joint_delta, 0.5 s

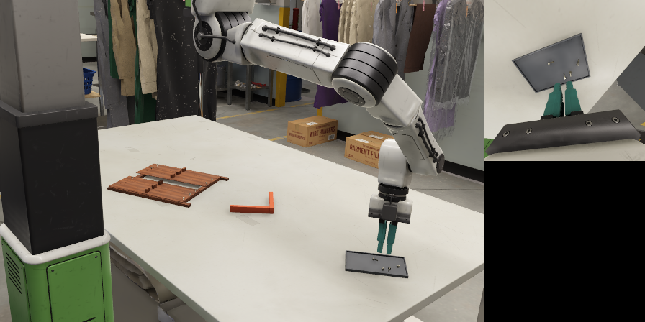R joints 88 87 -130 93 -100 59 -20, 579 -323 63, -14 -8 -99, 50 -86 -1, 10. Torso joints 502. Base. Camera -409 -952 644, 61 72 -32, 77 -64 3

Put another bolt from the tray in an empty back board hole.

R532481518474490520473500 B500500500
